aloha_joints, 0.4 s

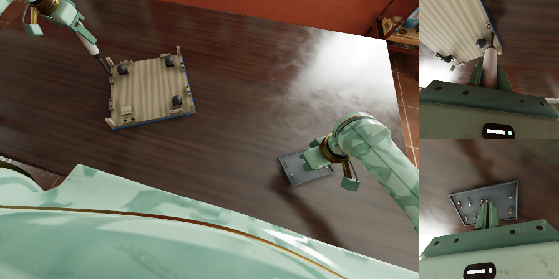R joints 33 42 -46 117 90 -124 60, 385 -221 790, 0 0 -100, -58 82 0, 3. L joints 57 65 -36 71 103 -96 15, 547 554 942, 32 -6 -95, 17 98 0, 30. Torso joints 308. Base. Camera 137 18 1322, 42 13 -90, 29 -96 0
[0.992, 1.143, -0.634, 1.236, 1.800, -1.672, 0.264, 0.27, 0.569, 0.732, -0.807, 2.034, 1.567, -2.163, 1.045, 0.02, 0.308, 0.000, 0.000, 0.000]

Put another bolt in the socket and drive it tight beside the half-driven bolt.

[1.006, 1.130, -0.641, 1.225, 1.800, -1.691, 0.272, 0.00, 0.569, 0.731, -0.807, 2.034, 1.568, -2.164, 1.046, 0.05, 0.308, 0.000, 0.000, 0.000]
